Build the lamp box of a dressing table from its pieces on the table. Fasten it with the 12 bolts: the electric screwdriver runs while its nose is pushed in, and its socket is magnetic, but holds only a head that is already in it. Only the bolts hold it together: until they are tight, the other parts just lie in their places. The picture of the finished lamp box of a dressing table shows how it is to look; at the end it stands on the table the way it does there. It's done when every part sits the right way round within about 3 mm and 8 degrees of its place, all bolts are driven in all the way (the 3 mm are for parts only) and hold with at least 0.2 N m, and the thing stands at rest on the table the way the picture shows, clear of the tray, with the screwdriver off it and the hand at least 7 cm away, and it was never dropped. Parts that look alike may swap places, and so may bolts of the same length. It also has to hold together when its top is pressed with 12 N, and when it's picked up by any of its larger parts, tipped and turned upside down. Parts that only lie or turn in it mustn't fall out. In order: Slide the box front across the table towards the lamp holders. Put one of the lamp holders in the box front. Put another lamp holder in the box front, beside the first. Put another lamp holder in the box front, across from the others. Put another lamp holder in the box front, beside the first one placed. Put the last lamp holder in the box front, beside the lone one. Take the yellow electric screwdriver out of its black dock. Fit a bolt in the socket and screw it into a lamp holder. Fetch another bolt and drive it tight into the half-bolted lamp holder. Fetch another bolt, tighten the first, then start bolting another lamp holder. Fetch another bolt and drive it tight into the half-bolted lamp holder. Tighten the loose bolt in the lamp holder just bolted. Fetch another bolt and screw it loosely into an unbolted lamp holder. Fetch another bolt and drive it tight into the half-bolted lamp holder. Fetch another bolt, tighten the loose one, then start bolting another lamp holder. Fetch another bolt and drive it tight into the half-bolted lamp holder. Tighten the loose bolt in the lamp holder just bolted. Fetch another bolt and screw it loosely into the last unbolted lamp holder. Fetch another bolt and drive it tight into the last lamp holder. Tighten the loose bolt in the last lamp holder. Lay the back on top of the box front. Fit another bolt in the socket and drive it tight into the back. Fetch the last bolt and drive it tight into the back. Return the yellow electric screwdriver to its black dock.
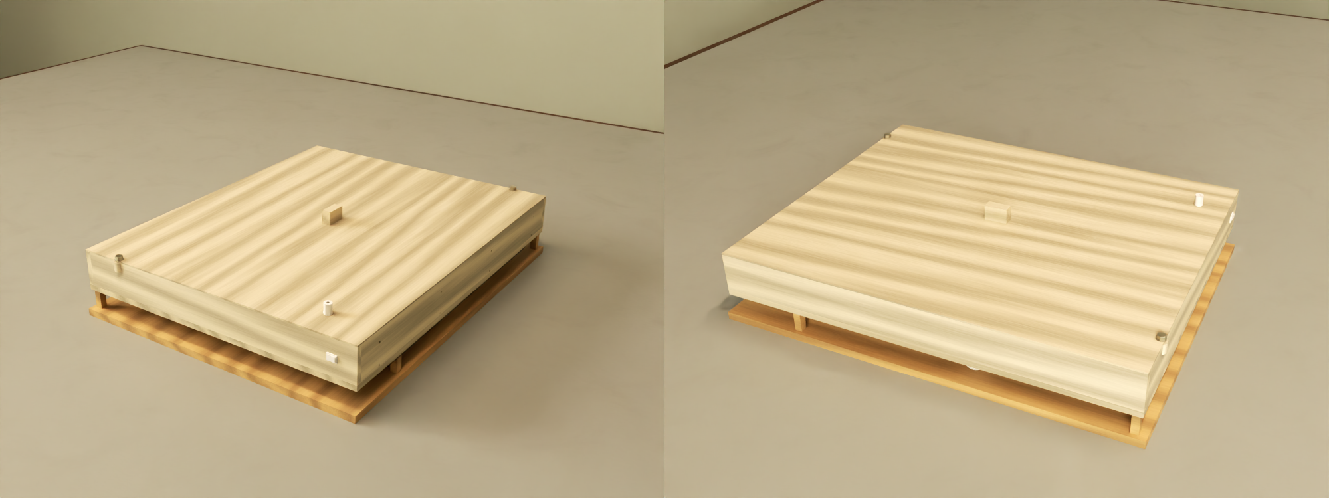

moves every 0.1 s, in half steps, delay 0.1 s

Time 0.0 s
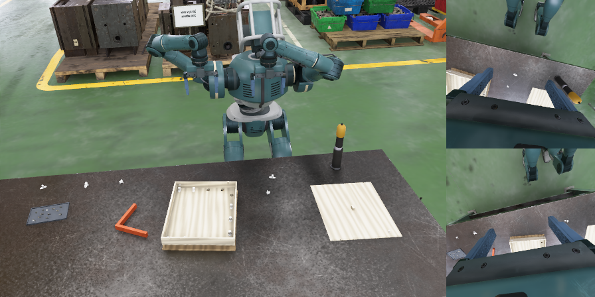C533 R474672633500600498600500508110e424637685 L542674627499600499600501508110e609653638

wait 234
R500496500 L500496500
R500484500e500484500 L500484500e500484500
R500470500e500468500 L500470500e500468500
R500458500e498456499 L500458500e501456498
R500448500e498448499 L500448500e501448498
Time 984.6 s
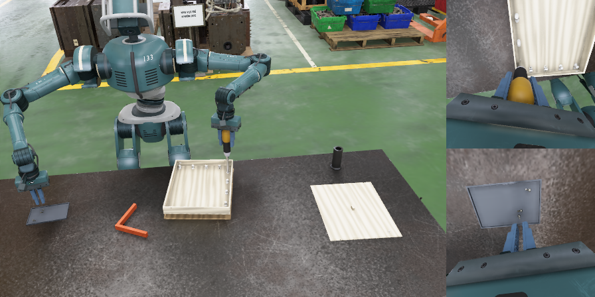C533 R314744548499600502406499466010e285665613 L500711590500600499406500535036e537653655

hold
L499498502
L497498501
hold
L496498498
L496498498
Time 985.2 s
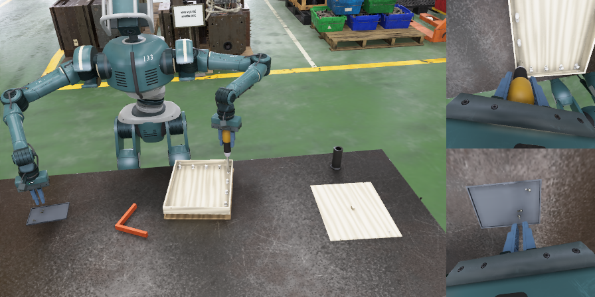C533 R314744548499600502406499466010e285665613 L500712590500600499406500535036e537653656

L498500499
L500502500
hold
L500500500
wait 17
L504500502
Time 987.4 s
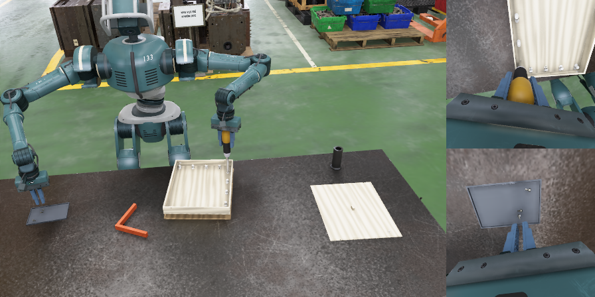C533 R314744548499600502406499466010e285665613 L500712589500600499406500535036e537653655

L503500504
hold
L496500503
L495500502
L496500498
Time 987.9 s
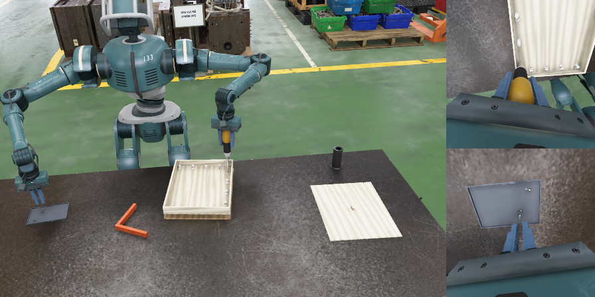C533 R314744548499600502406499466010e285665613 L500712590500600499406501535036e538653656

L498500495
L501500494
L504500497
L504500500
hold
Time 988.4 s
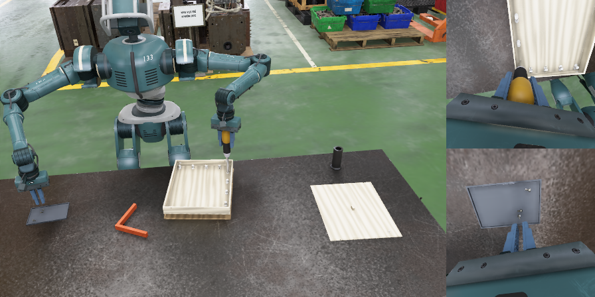C533 R314744548499600502406499466010e285665613 L500712589500600499406500535036e537653655

L502500501
L501498503
L500500504
L498500504
L497500501
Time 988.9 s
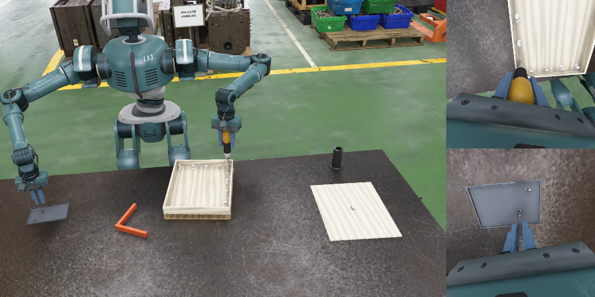C533 R314744548499600502406499466010e285665613 L500712590500600498406500535036e538653656

hold
hold
L500500500
L502500501
hold
L502502501
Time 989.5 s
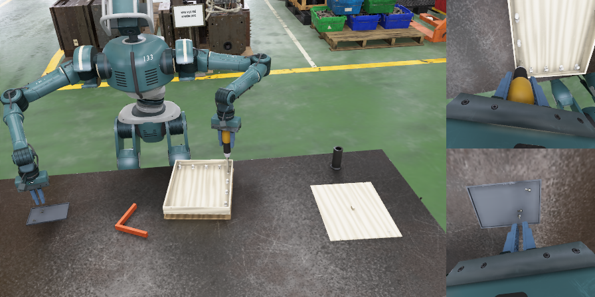C533 R314744548499600502406499466010e285665613 L500712590500600499406501535036e537653656

hold
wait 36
R500502500 L499502502
R501512498 L499504502
R500524496 L499506502
R501534494 L499510502
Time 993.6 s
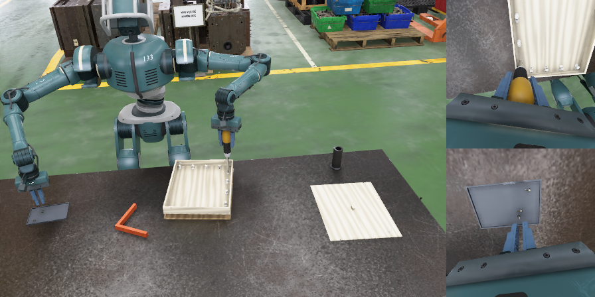C533 R314745548499600502406499466010e285665613 L500712590500600498406501535036e537653656

R503536495 L499512502
R502528496 L499512502
R501516498 L500510500
R500506500
R500504500500500500497
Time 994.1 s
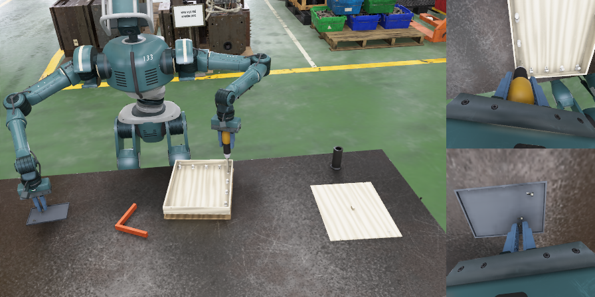C533 R314752547499600502406500466010e288668611 L500713590500600498406501535036e537653656

hold
L499506502
R498504499500500500497
R498504499499502502500
R500504500499508502500 L500500500
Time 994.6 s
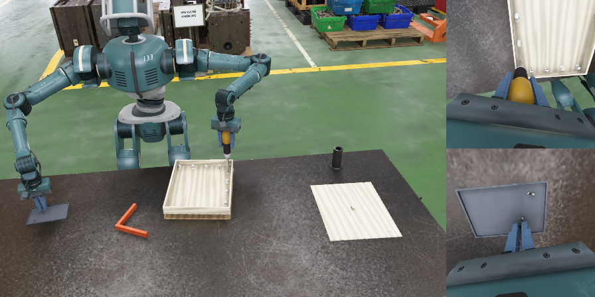C533 R314752547499600502406500466006e288668611 L500713590500600498406501535036e537653656

R504502497500518500505 L500496500
R509502496500538500500 L500498500
R513502493500552500500 L499500502
R514500491500550500500
R513500493500538500500
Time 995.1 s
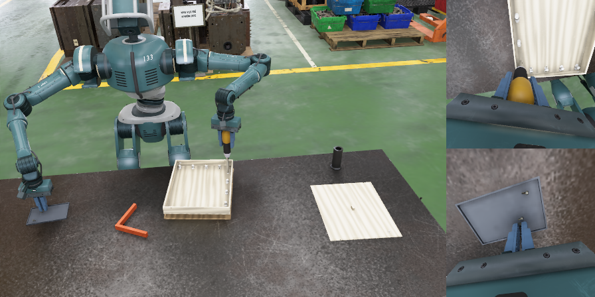C533 R316752547499600503400499491006e289669611 L500712590500600498406501535036e537653656

R506500497500520500500 L500500500
R503500499498506499514
R500500500500502500504
hold
R501500503
